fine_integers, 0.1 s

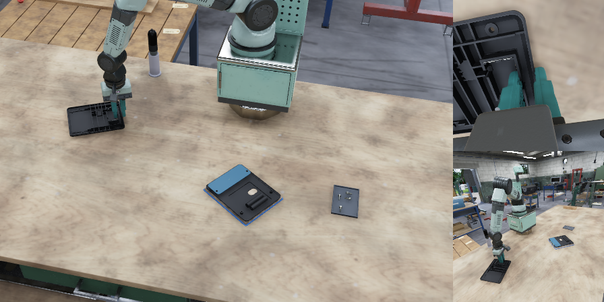R 187 -447 18, 0 0 -100, -46 89 0, 17. Camera 1547 169 1249, -71 -12 -69, -20 98 3
18682,-44733,1843,-7435,30515,-40,1714

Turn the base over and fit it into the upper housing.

18608,-44664,2043,-7446,30512,-51,22
